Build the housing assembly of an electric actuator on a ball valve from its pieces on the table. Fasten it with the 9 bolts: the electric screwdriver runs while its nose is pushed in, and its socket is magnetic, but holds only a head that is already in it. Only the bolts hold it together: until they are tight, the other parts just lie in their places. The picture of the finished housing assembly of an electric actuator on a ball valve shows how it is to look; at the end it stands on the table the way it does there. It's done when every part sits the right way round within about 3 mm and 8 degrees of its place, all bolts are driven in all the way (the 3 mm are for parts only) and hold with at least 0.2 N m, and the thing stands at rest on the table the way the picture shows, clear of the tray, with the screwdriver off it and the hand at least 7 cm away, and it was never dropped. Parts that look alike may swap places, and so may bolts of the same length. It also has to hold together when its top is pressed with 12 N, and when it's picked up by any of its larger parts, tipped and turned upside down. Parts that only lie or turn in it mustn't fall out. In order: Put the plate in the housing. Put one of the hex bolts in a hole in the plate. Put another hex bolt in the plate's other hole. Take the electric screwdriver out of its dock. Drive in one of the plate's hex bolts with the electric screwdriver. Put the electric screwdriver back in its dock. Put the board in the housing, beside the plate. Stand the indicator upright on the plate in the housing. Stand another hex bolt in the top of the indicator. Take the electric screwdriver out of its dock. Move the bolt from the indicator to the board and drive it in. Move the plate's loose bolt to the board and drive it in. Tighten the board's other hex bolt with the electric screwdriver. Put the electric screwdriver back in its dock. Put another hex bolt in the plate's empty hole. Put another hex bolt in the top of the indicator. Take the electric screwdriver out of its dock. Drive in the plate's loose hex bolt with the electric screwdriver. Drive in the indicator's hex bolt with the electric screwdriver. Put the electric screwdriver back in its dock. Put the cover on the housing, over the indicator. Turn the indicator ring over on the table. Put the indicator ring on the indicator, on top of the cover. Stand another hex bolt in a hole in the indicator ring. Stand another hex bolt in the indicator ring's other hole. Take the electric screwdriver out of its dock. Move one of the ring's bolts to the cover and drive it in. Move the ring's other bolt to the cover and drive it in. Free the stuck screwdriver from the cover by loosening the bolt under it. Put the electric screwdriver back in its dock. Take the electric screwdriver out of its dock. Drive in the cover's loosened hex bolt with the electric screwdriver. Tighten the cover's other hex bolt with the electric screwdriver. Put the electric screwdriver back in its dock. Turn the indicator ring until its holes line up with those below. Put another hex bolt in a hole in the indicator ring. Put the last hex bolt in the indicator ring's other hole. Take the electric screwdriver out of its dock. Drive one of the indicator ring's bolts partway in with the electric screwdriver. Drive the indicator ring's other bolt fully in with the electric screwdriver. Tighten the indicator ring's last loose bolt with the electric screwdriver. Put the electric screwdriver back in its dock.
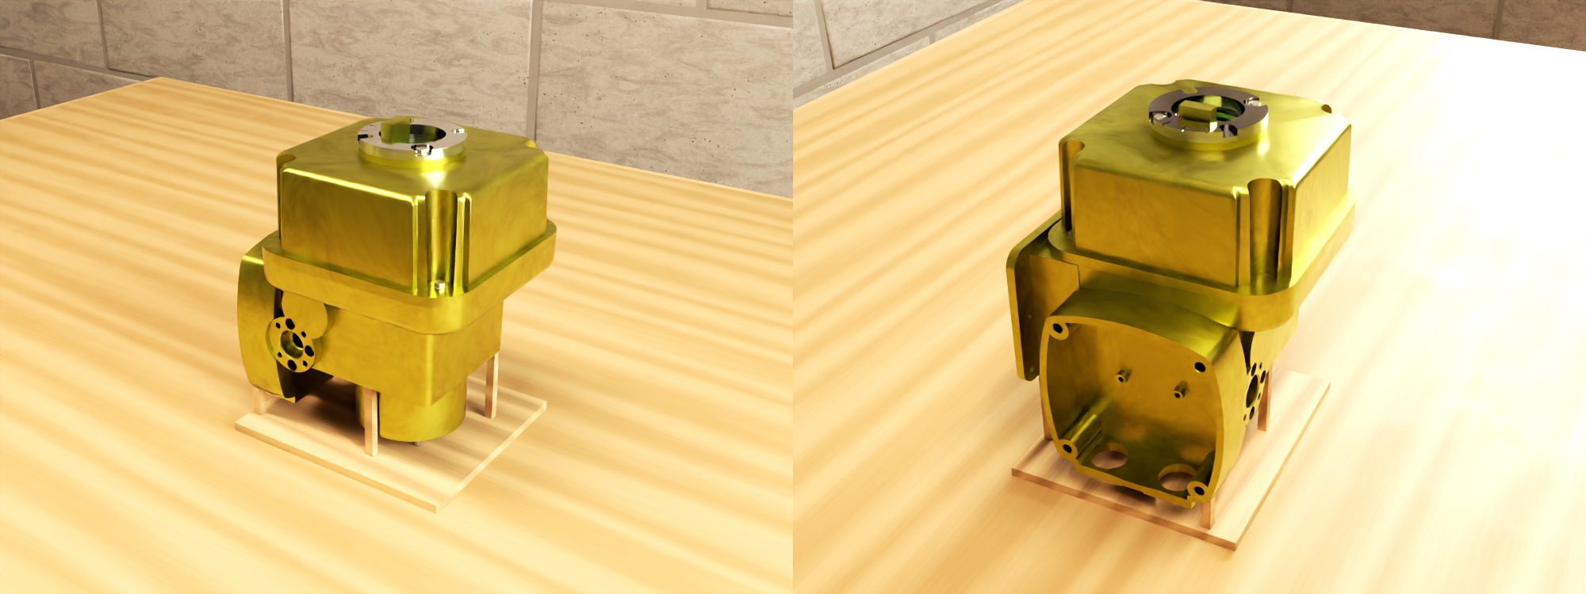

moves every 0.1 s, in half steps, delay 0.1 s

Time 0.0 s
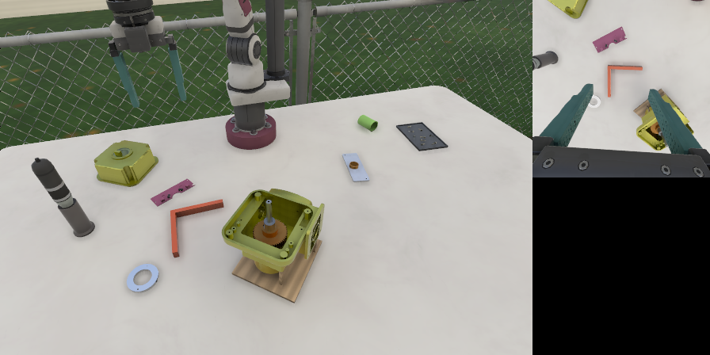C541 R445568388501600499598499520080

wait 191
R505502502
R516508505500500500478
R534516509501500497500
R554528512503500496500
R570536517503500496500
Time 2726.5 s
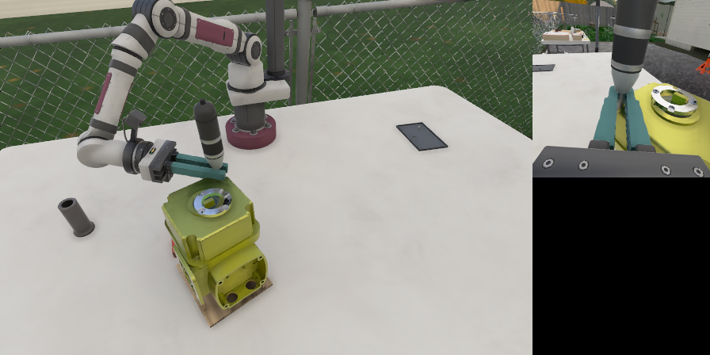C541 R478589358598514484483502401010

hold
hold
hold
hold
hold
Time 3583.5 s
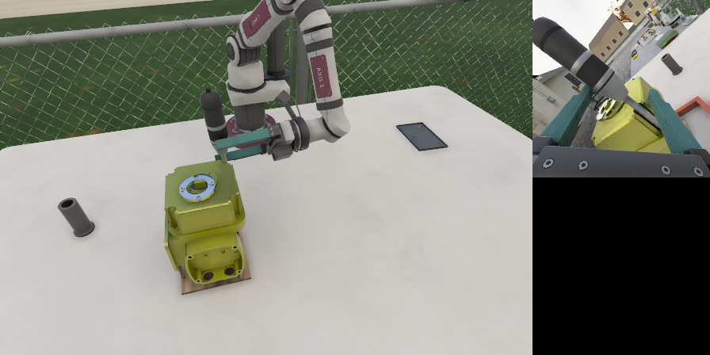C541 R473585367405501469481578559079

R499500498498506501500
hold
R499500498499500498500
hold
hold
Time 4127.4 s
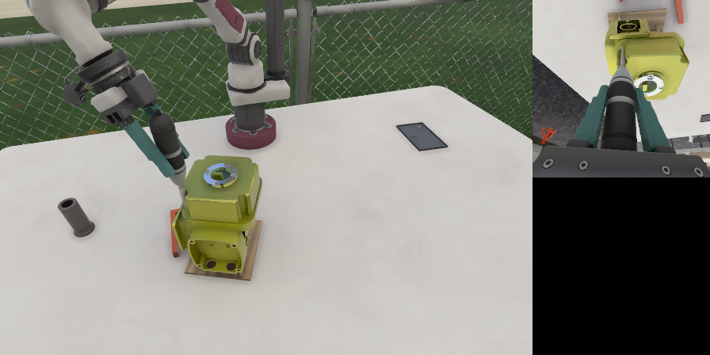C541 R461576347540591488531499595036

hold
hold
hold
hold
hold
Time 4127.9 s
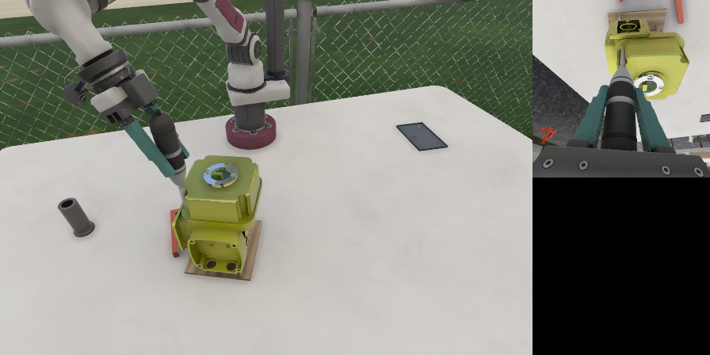C541 R461576347540591488531499595036

hold
hold
hold
hold
R500504500
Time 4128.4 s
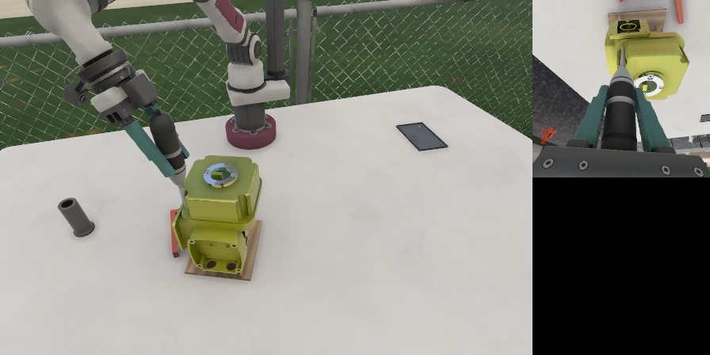C541 R461576347540591488531499595036

hold
hold
R500504500
hold
R499506498
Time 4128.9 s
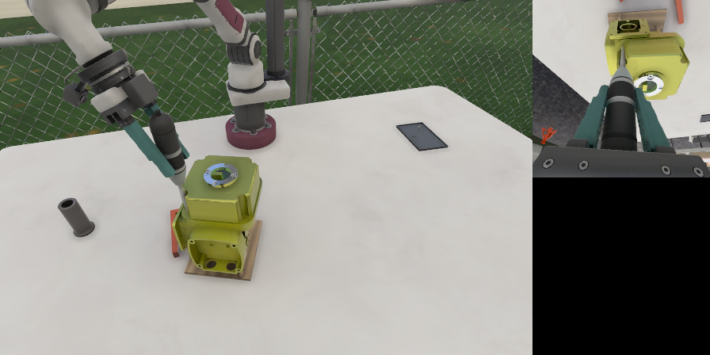C541 R461576347540591488531499595036

hold
hold
R498504501
R500506500
hold
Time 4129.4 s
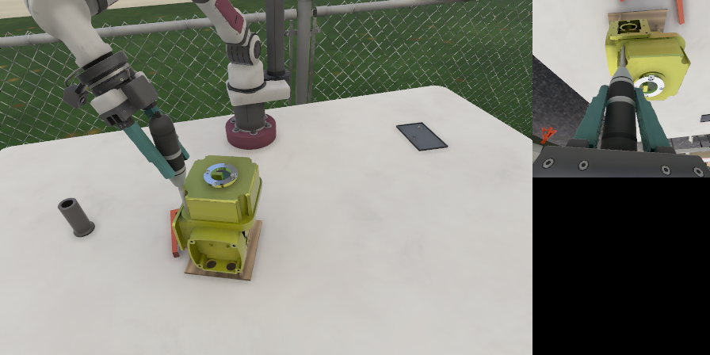C541 R461576346541591487531499595036

hold
R500504500
R498506501
hold
hold
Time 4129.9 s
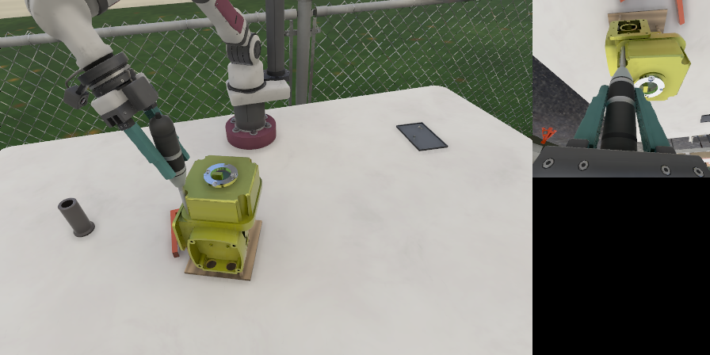C541 R461577347541591487531499595036

R500504500
hold
hold
hold
hold
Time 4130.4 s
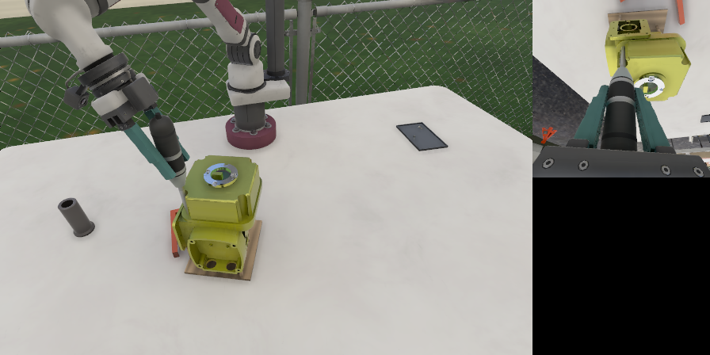C541 R461577346540591487531499595036

hold
hold
hold
hold
hold
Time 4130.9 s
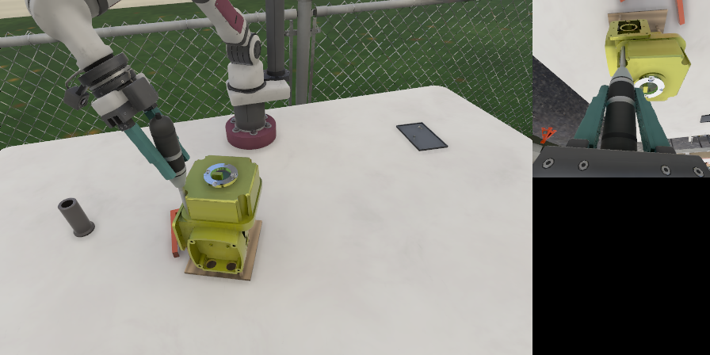C541 R461577346540591487531499595036

hold
hold
hold
hold
hold
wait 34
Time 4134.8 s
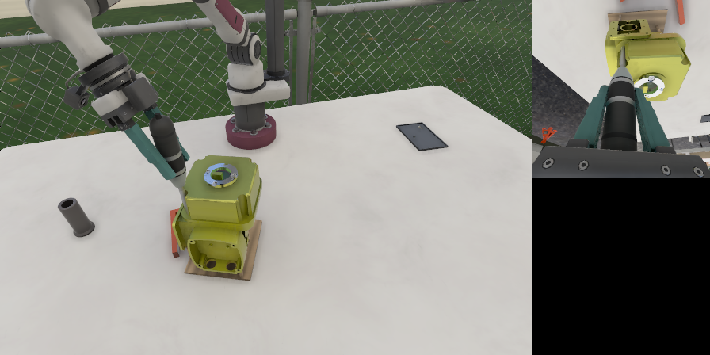C541 R461577346540591487531499595036

R500504500
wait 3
R500506500
hold
hold
R498504501
hold
hold
R500506500
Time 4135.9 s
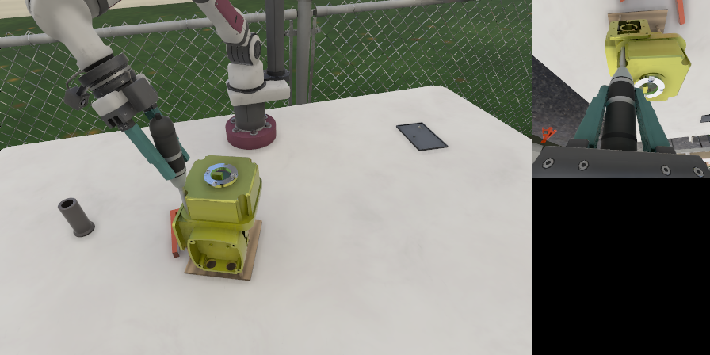C541 R461577346540591487531499595036

hold
hold
R500506500
hold
hold
R498508501
R500508500
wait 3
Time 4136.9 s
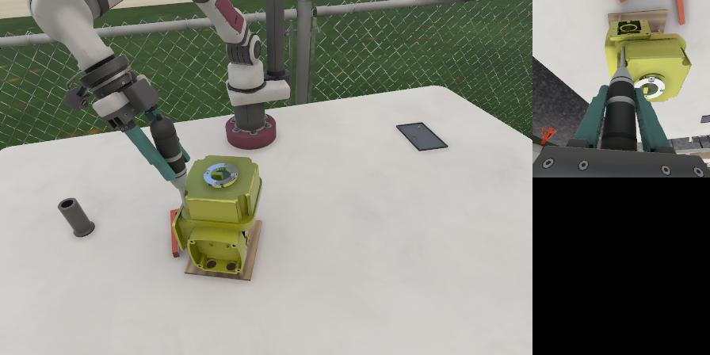C541 R461577346540591487531499595036

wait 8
R500504500
R500502500
R500500500
R500500500
R500498500
R500498500
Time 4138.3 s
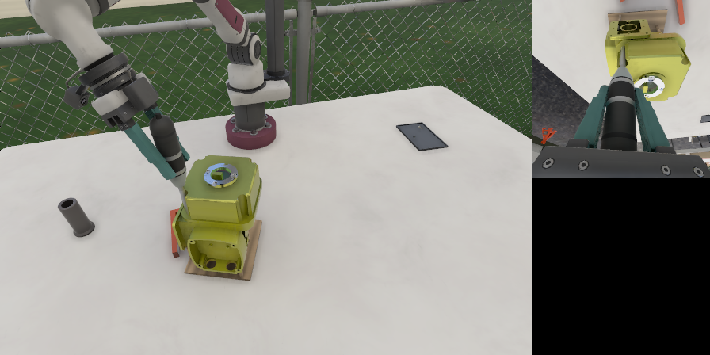C541 R461576346540591488531499595036

R500498500
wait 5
R498498501
R498496501
hold
R500494500
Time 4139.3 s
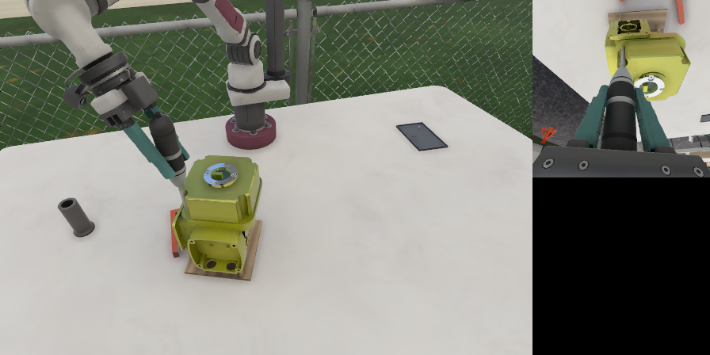C541 R461576346540591487531499595036

R500492500
R500490500
hold
hold
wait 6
R499494503
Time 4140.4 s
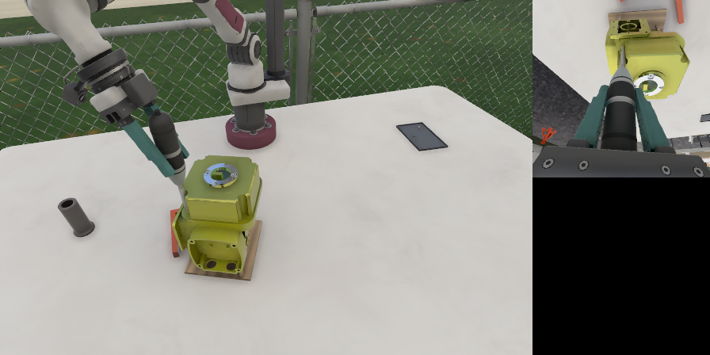C541 R461575346540591488531499595036

R498488501
R500484500
R500480500
R500478500
R500482500
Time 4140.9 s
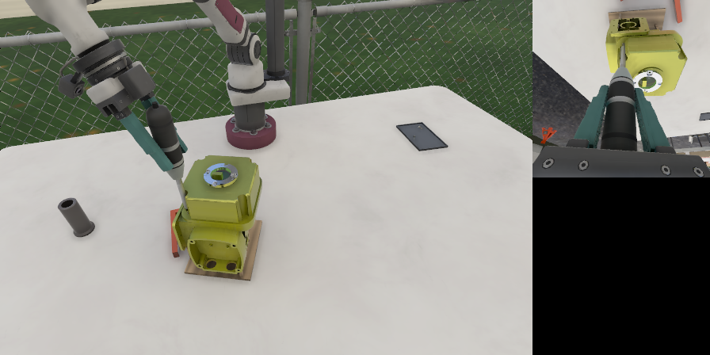C541 R461571347540591488531499595036

R502488499
R502492499
hold
hold
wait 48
R500492500
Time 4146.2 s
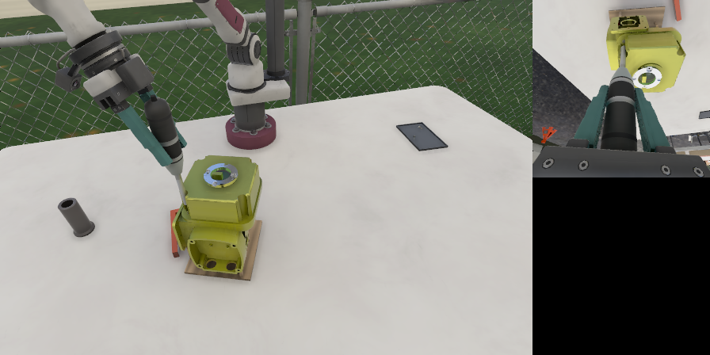C541 R462570346540591488531499595036

R500486500
R500478500
R498472501
R496464502500502500500
R492464502501506502500
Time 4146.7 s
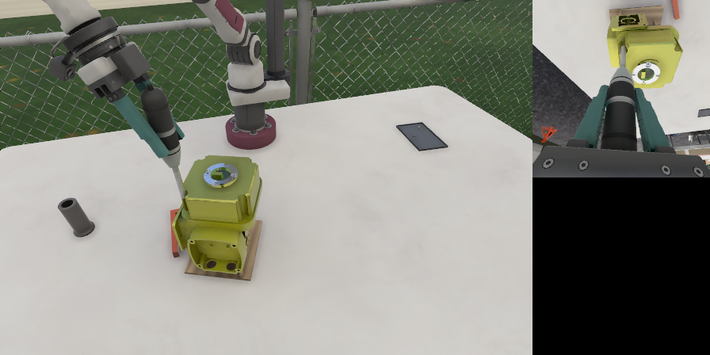C541 R461564347540591487531499595036

R476470506505518504500
R458480511507532505500
R437488518509550509500
R419496523511562512500
R410502526511568512500
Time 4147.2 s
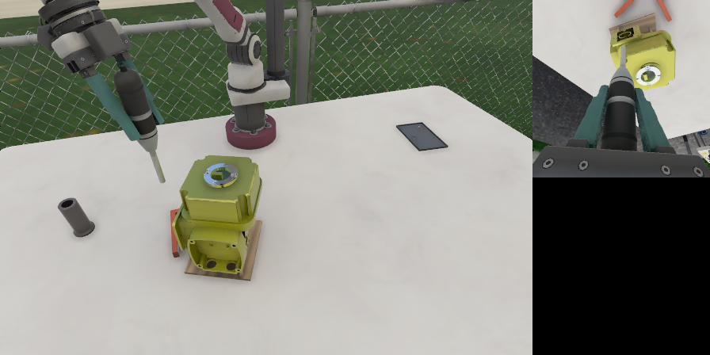C541 R448560350529594482562496578036

R407508525510572510500
R407512525507572510500
R406514528504574512500
R404518529501574511500
R403524527499574510500
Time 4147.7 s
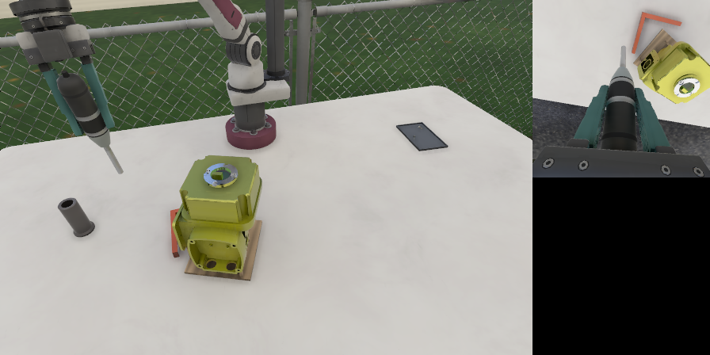C541 R424564357507597476597499524036

R402528528495574507500
R403530530492574507500
R402534533490574507500
R403538532488572507500
R409542529485568506500
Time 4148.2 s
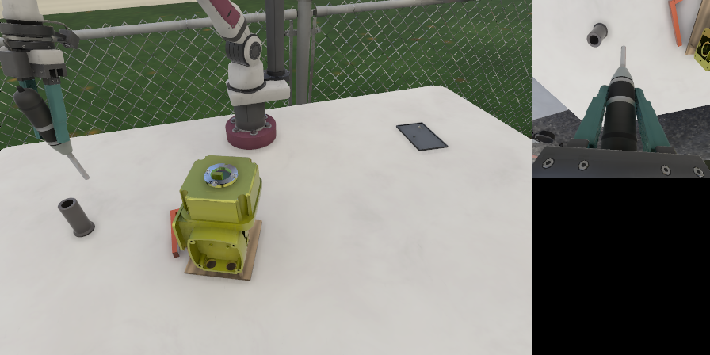C541 R398573364484595472591503458036

R416544525485562506500
R432542521487550505500
R452536517488536504500
R473524508493520504500
R488514502498508501500
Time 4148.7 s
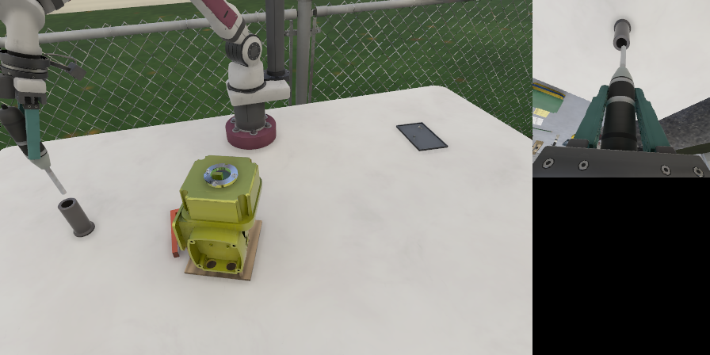C541 R382583369470591471567499426036

R497506499
hold
hold
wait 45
R501500502
R501504502
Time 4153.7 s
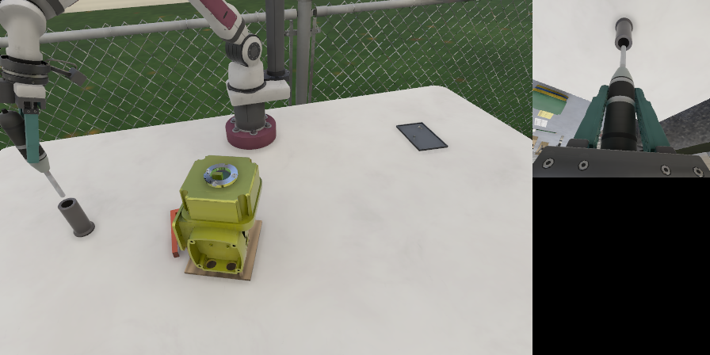C541 R382584369470591472567499426036

R500510500
R500518500
R502528499
R500538500
R500546500
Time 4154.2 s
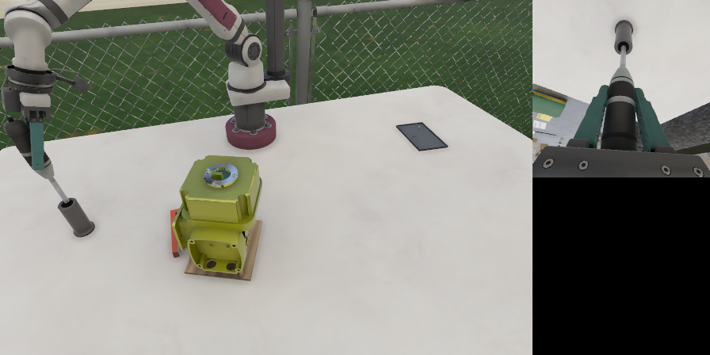C541 R382591369470591472567499426036

R498548501
R501548502
R501548502
R501544502
R498538501
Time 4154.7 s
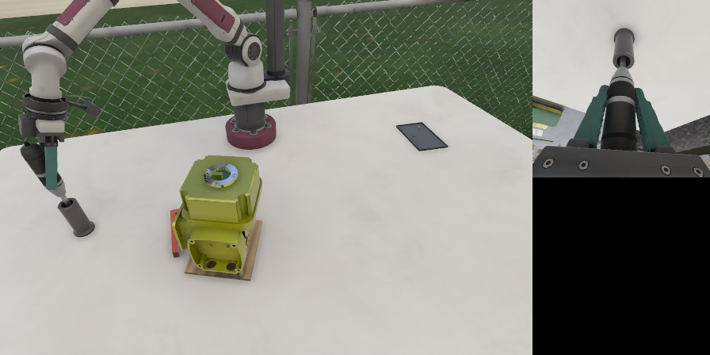C541 R381604369470591472567499426036

R500532500
R500526500
R500518500
R500510500
R498506501
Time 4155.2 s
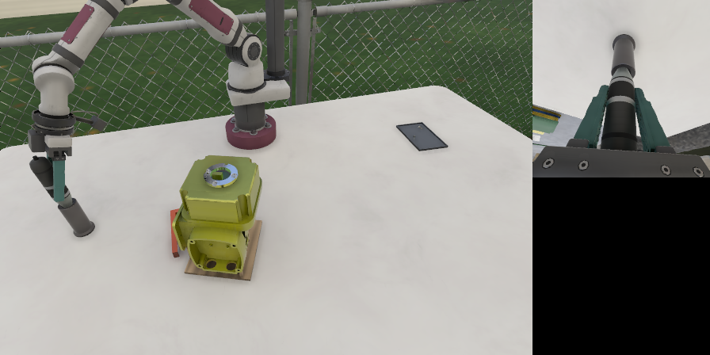C541 R381610369471591472567498426036

R498504501
hold
hold
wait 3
R496504502501500502522
hold
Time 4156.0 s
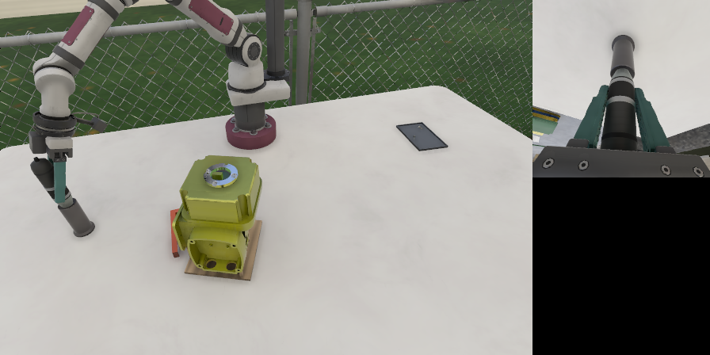C541 R382611369471591472567498426036

hold
R501500502
hold
hold
hold
hold
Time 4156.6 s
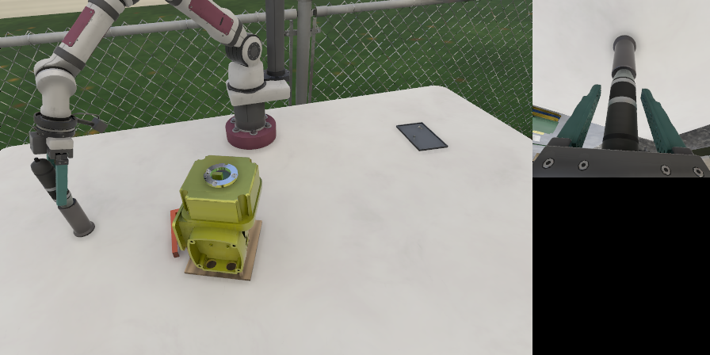C541 R381611369470591472567499426058

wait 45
R504498503
R508496507
R517494514
R525490521
R536488524500498500500
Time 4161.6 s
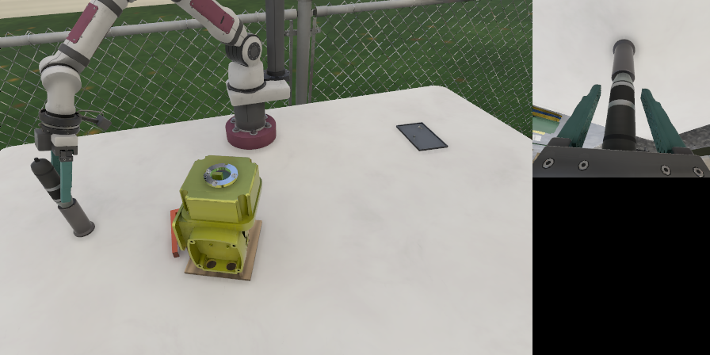C541 R385610372470591472567499426058

R543482525502494499520
R556474515504488498500
R567466502504480498500
R580458488506470499500
R588454477506462499500
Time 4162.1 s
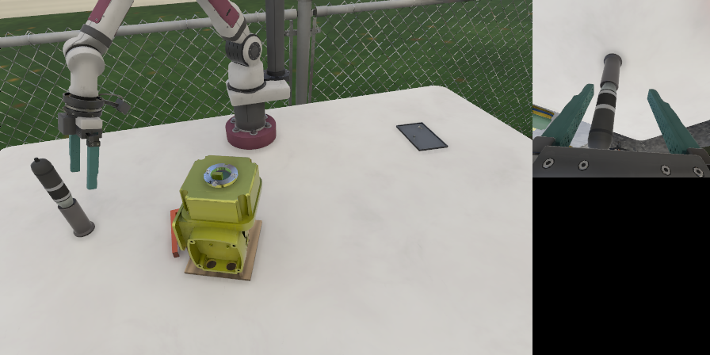C541 R400602374474592470577501436078

R595452474505456497500
R600454475505454497500
R602454474505454497500
R601456473505454497500
R605460471503452496500
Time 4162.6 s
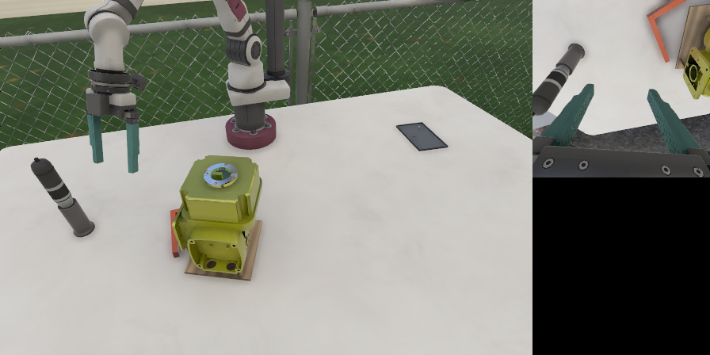C541 R426590368487593466595503470078

R609464471502450495500
R610468472502448495500
R611472474500448496500
R613476473498446496500
R612478471497446495500
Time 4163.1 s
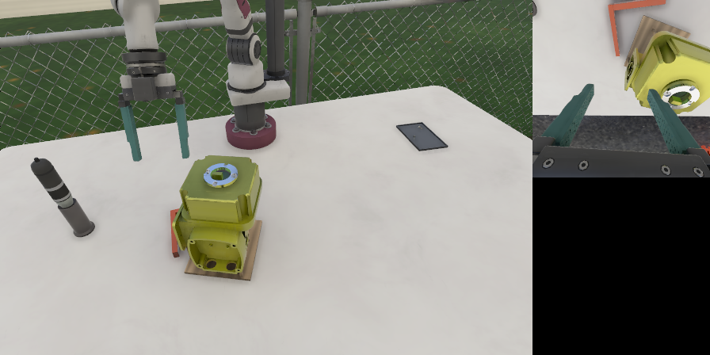C541 R454582361504593465599502515078

R603484472497450495500
R593492475497454495500
R569504481497466495500
R546516489498478496500
R522518495498488496500
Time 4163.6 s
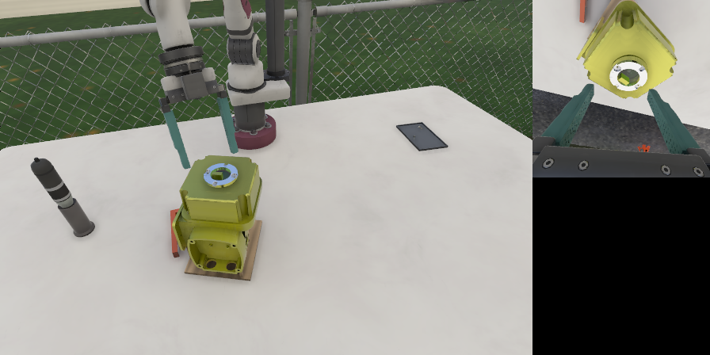C541 R475581356518593467588500548078

R508514498
R500508500
hold
R500500500
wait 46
R500502500
R500506500
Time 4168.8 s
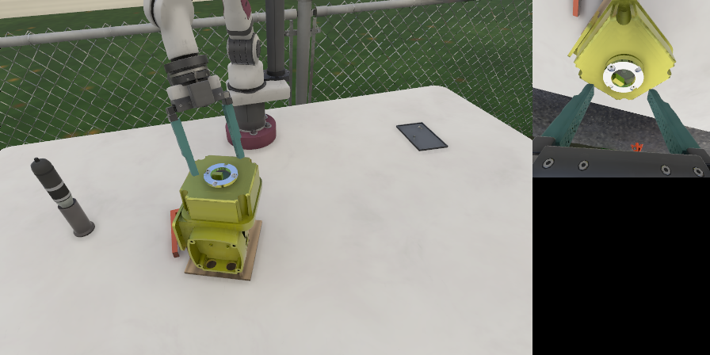C541 R476583355520592467587499549078

R502512499
R502520499500498500500
R503522501
R501520502
R501516502
